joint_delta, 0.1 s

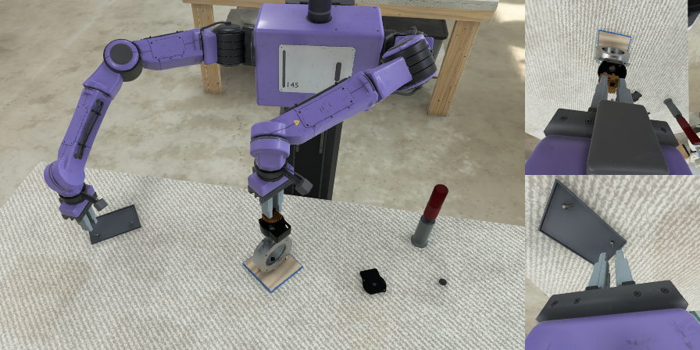R joints 105 69 38 65 -50 -70 104, 465 -617 61, -2 -4 -100, 99 -12 -2, 16. L joints 117 -6 60 68 -26 -88 -46, 510 -80 249, 0 1 -100, -74 68 1, 19. Torso joints 766. Camera 1136 -5 1008, -69 -10 -72, -12 99 -3

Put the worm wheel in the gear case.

R483482474481517543503500 L503502504500502494503481 T496
